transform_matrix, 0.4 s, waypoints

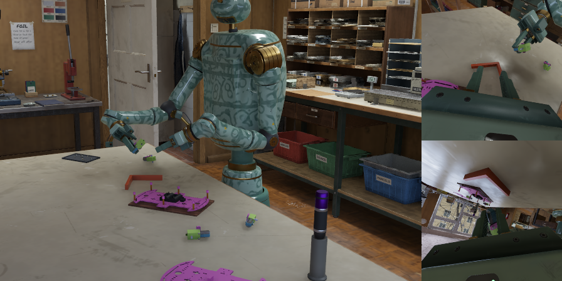R 479 -74 112, -15 86 -48, -76 -42 -51, 19. L 433 112 154, 61 -63 -48, -73 -68 -5, 38. Base. Camera 1173 1871 626, -46 -86 -23, -88 47 1
right matrix: 0.638 -0.755 -0.152 0.479 -0.287 -0.417 0.863 -0.074 -0.715 -0.506 -0.483 0.112; gripper: 0.019
left matrix: 0.297 -0.733 0.612 0.433 -0.385 -0.678 -0.626 0.112 0.874 -0.050 -0.483 0.154; gripper: 0.038
base: 0.000 0.000 0.000

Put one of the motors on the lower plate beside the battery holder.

right matrix: 0.323 -0.947 0.004 0.462 -0.176 -0.055 0.983 -0.041 -0.930 -0.318 -0.184 0.124; gripper: 0.000
left matrix: 0.041 -0.711 0.702 0.412 -0.108 -0.702 -0.704 0.045 0.993 -0.047 -0.106 0.179; gripper: 0.034
